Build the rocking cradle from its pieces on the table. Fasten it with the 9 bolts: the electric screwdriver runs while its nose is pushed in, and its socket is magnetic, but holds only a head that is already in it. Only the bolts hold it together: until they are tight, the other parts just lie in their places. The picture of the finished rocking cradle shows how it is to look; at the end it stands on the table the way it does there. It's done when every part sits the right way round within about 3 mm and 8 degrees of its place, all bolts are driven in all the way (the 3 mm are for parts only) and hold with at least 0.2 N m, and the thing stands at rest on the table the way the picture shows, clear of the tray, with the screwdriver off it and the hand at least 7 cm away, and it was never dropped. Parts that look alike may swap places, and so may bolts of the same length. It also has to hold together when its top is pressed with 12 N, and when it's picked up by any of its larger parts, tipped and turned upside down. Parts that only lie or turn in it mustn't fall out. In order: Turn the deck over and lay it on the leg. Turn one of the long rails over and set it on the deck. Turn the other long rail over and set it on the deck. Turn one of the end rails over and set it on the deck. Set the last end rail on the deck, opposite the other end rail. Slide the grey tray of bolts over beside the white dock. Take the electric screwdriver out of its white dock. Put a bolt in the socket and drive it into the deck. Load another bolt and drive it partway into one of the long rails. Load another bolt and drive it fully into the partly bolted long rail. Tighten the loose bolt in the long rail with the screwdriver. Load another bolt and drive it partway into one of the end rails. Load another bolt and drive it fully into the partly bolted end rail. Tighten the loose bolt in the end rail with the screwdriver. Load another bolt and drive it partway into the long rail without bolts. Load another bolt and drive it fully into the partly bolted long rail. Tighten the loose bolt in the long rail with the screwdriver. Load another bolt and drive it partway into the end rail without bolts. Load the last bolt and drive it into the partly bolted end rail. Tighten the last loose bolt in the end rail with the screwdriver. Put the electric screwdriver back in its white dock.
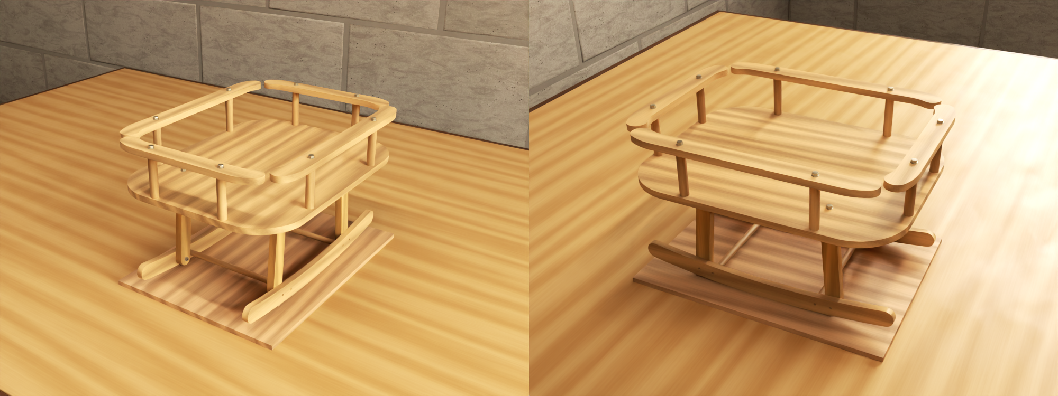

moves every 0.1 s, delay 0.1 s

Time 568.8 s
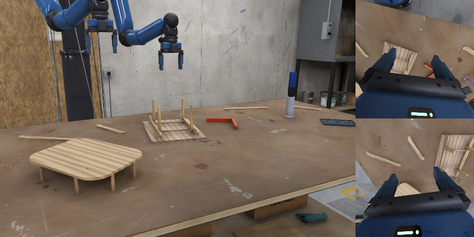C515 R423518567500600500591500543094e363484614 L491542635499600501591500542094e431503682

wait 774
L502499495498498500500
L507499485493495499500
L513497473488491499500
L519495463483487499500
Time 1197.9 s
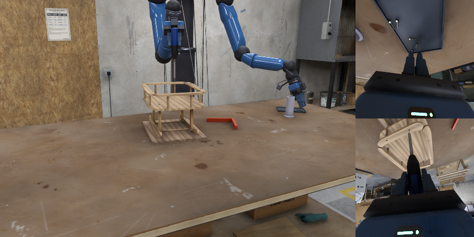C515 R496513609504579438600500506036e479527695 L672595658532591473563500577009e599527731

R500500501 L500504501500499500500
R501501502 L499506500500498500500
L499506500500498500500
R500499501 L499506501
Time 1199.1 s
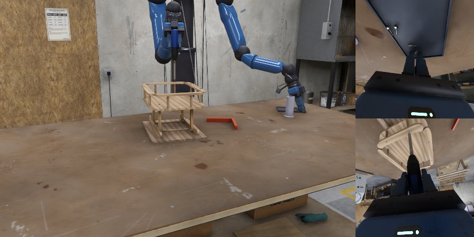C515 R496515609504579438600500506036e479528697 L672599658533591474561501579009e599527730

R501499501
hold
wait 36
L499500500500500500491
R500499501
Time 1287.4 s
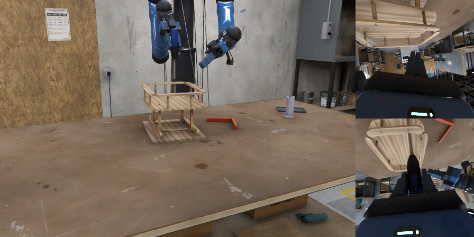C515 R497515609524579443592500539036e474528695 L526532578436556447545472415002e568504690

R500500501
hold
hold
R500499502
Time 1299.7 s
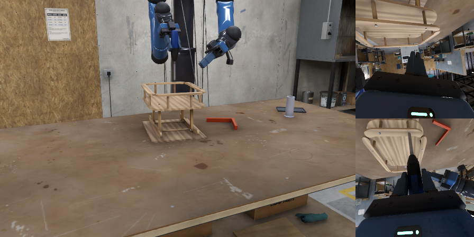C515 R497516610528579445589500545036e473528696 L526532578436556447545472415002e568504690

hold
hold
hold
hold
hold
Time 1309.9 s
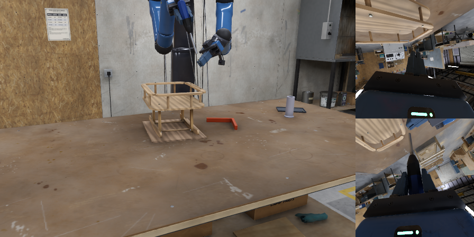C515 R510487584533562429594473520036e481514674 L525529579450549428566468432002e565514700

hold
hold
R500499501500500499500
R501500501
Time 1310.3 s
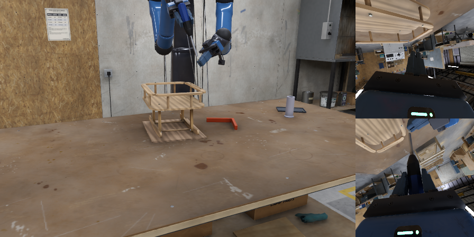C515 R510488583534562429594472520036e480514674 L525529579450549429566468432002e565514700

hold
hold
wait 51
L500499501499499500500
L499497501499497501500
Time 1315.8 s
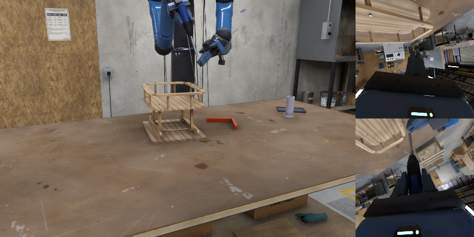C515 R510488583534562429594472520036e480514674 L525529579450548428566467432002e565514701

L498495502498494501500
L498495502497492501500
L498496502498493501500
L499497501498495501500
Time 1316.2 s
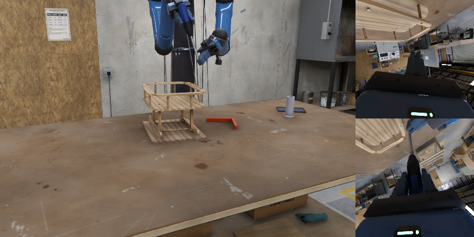C515 R510488583534562429594472520036e480514674 L524528579457545422573466440002e563516704

L499498501
L499498501500499500500
L500497501
hold
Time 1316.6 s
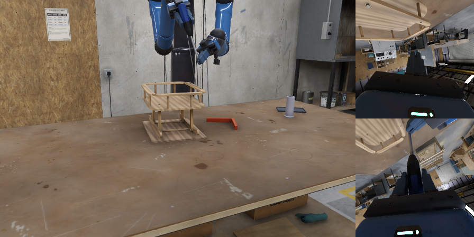C515 R510488583534562429594472520036e480514674 L524527580459545421574466442002e562517704

L500498500
L499498500
L499498501
hold
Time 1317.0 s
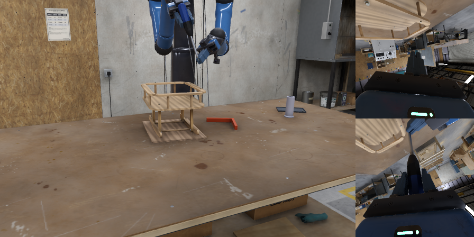C515 R510488583534561429594472520036e480514674 L524527579459545421574466442002e562517704

L500499502
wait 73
L499499500500500500514
L499499500500500500508
L500499501
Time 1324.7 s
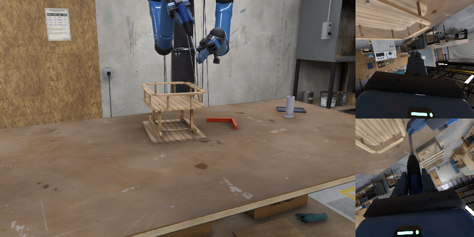C515 R510488583534562429594472520036e480514674 L523526580459545421575466443002e562517704

hold
R499498501 L501500501
R497492502 L504503504
R494487503 L509507508500500500491
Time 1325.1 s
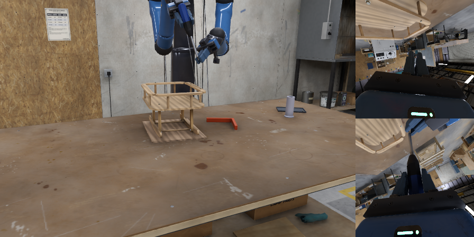C515 R510488584534562429594472520036e480514674 L524527580459545421574466442009e562517705

R485492500501503502500 L518509510500499500500
R474500496502506505500 L527511509501498500500
R461509494504509507500 L536513507503497499500
R451515494505511508500 L543515506504496499500
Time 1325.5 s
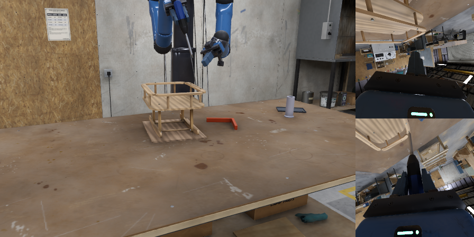C515 R501486582526565429596476514036e478512672 L533531584461546420576467444000e567521709

R448519495506512509500 L549516507504495499500
R450523498507513509500 L552516508504495499500
R452525502507513508500 L551515509505495500500
R455527505506512508500 L549513510505495500500
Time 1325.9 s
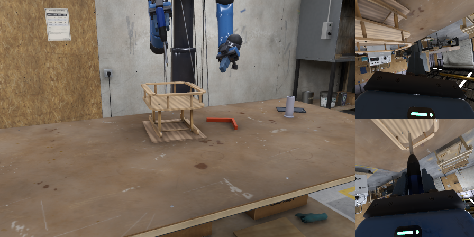C515 R481495580506573432599488496036e473513672 L552538587466551421579469447000e572523713

R462528506505509507500 L548510512505495500500
R471528506505507505500 L548510514505494499500
R483524504 L549511514505494500500
R495518502501501501500 L549512514505495500500
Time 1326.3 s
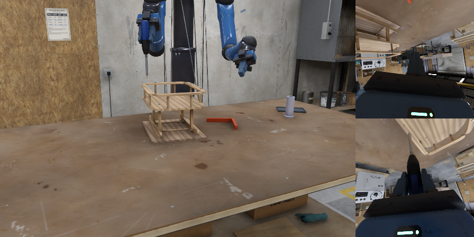C515 R463509582489579439598499480036e469517677 L577544593474558423583474452000e580525717

R500509501 L548513517505495500500
L548512519505494501500
L547511522505494501500
L545510524505495501500
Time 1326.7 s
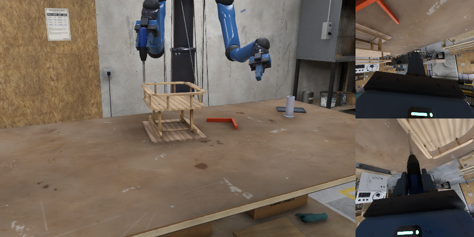C515 R463513582488579440598500480036e469518679 L599549601479563426588478457000e586526721

L543510526505495501500
L543512528505494502500
L541513530505494502500
L539513530504495502500
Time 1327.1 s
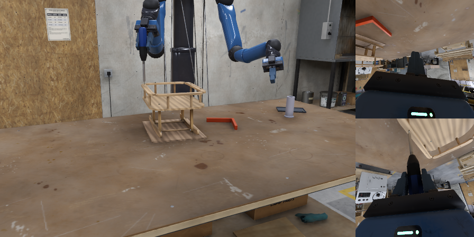C515 R463513582488579440598500480036e469518679 L618555613483568429592484463000e591528726

L537514532504495502500
L535515535505494502500
L534515535505494503500
R500498501 L534517535504495503500
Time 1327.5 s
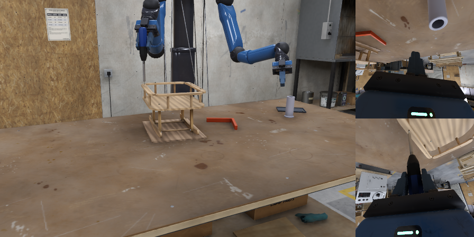C515 R463513582488579440598500480036e469518678 L634561628487573433595490470000e594529732

L532522534503495503500
L530526533503495503500
L526530531503496503500
L521534530503496503500
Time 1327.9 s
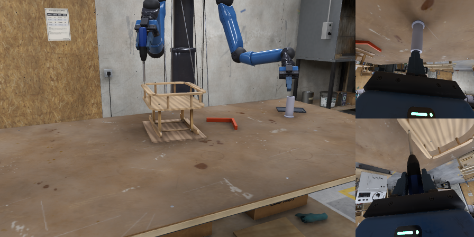C515 R463513582488579440598500480036e469518678 L647572643487575435597496477000e597530737

L515537525502496502500
L509538518502497501500
L504533511
L501524506
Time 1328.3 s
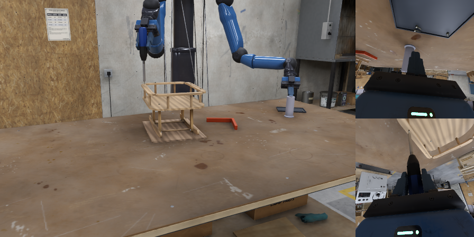C515 R463513582488579440598500480036e469518678 L653588653488576437598500481000e598530739

L499513503
hold
hold
hold
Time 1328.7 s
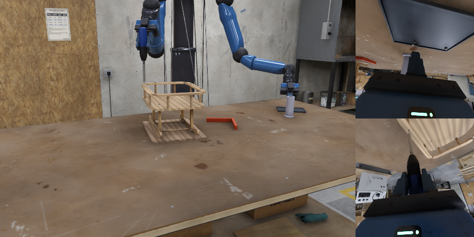C515 R463513582488579440598500480036e469518678 L653593654488577437598500481000e598530739

hold
hold
hold
hold
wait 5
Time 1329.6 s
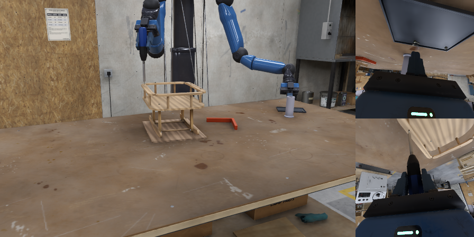C515 R463513582488579440598500480036e469518678 L653593654488577437598500481000e598530739

hold
hold
hold
hold
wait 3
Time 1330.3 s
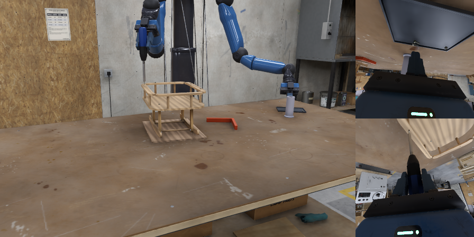C515 R463513582488579440598500480036e469518678 L653593654488577437598500481000e598530739

hold
hold
hold
hold
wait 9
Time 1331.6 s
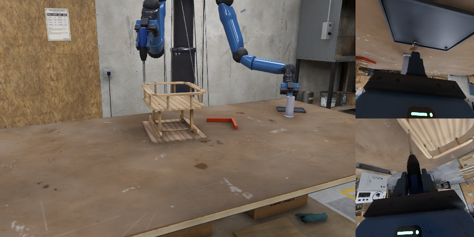C515 R463513582488579440598500480036e469518678 L653593654488577437598500481000e598530739

hold
hold
hold
hold
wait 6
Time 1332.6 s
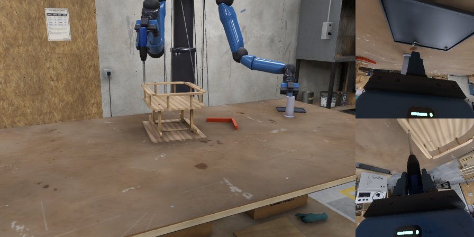C515 R463513582488579440598500480036e469518678 L653593654488577437598500481000e598530739

hold
hold
hold
hold
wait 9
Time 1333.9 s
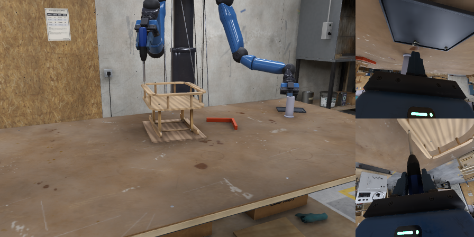C515 R463513582488579440598500480036e469518678 L653593654488577437598500481000e598530739

hold
hold
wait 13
L500502500
R500499501 L500506501
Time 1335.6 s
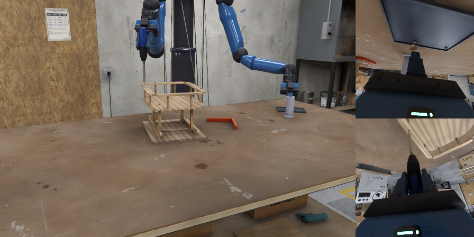C515 R463513582488579440598500480036e469518678 L653593654488577437598500481000e598530739

R501500501 L499508500
R501500500 L499507500
R500500500 L500505500
R500499501 L500504500
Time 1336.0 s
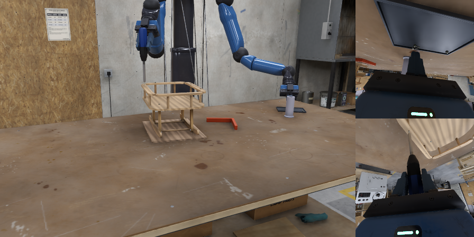C515 R463514582488579440598500480036e469519679 L652597654488577437598500481000e599530739

R500500502 L500502501
R500500501 L501501502
R499500501 L501501504
R500500501 L500500505
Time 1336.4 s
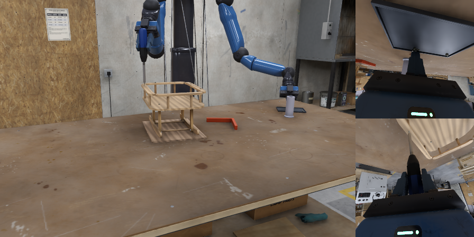C515 R463514582488579440598500480036e469519679 L653598654488577437598500481000e599530739

L500500505
R501500501 L501500506
L500498504
R500499501 L500495502
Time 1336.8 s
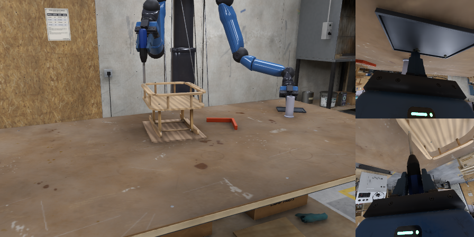C515 R463515582488579440598500480036e469519679 L653598656488577437598500481000e598530740

L500495500
hold
hold
hold
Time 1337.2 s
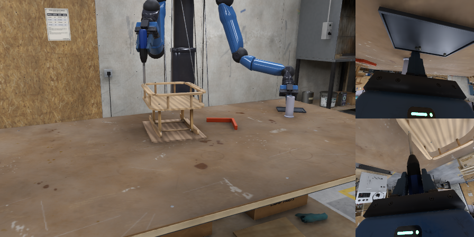C515 R463515582488579440598500480036e469519679 L653596656488577437598500481000e598530740

L500499501
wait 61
R500499501
R500500501
R500501501
hold
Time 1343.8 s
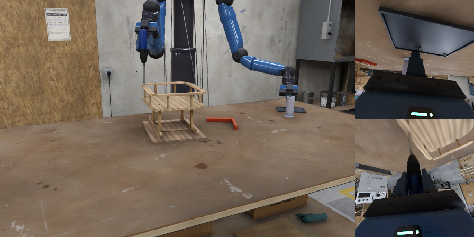C515 R463516582488579440598500480036e469519680 L653596656488577437598500481000e598530740

R500500501
hold
R501500501
hold
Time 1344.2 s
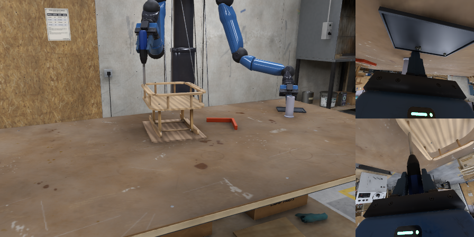C515 R463516582488579440598500480036e469520680 L653596656488577437598500481000e598530740

R500500501
hold
R500500501
hold
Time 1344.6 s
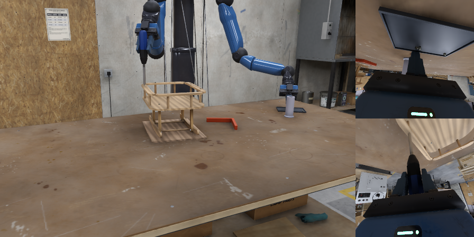C515 R463517582488579440598500480036e469520680 L653596657488577437598500481000e598530740

hold
R500500500
hold
hold
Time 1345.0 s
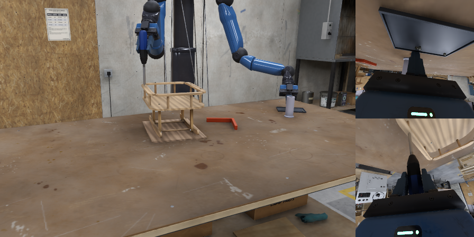C515 R463517582488579440598500480036e469520680 L653596657488577437598500481000e598530740

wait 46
R500501500
R499502500
hold
R500503500
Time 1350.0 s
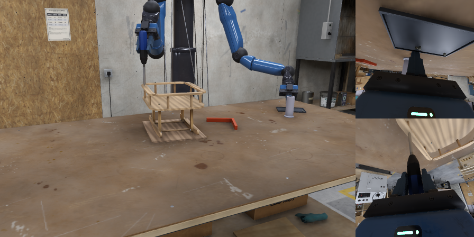C515 R463517582488579440598499480036e469520680 L653596657488577437598500481000e598530740

R500504500
R500504500
R500504500
R500505500
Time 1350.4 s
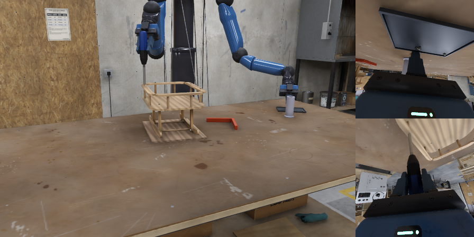C515 R463517582488578439598500480036e469520681 L653596657488577437598500481000e598530740

hold
hold
hold
hold
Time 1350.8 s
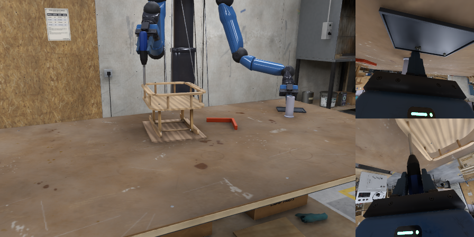C515 R463517582488578439598500480036e469520681 L653596657488577437598500481000e598530740

hold
hold
hold
hold
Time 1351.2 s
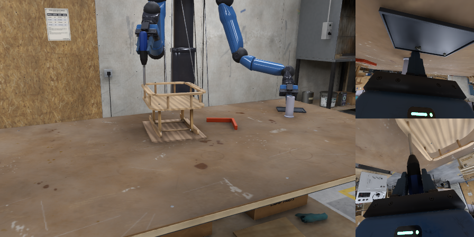C515 R463518582488578439598500480036e469520681 L653596657488577437598500481000e598530740

R500504500
hold
hold
R499504499
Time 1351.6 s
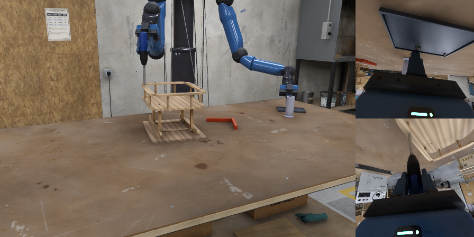C515 R463518582488578439598500480036e469520681 L653596657488577437598500481000e598530740

hold
hold
hold
hold
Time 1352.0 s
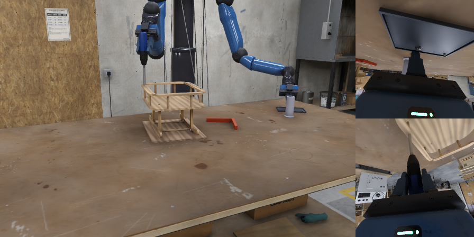C515 R463518582488579439598500480036e469520681 L653596657488577437598500481000e598530740

R500504499
hold
R500504500
hold
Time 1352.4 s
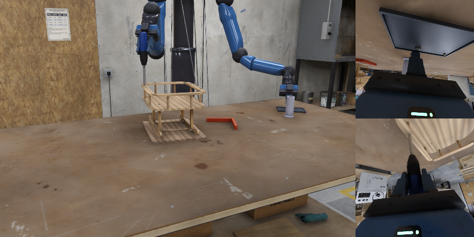C515 R463518582488578439598500480036e469520681 L653596657488577437598500481000e598530740

hold
hold
R499502499
R499499500
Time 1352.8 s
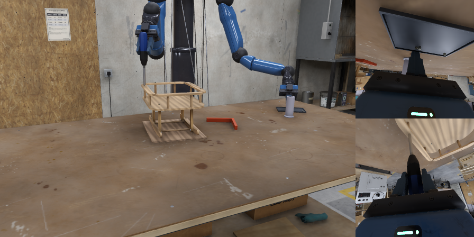C515 R463518582488578439598500480036e469520681 L653596657488577437598500481000e598530740

R499498500500497500500
R500498500500494500500
R500497500
R500496500
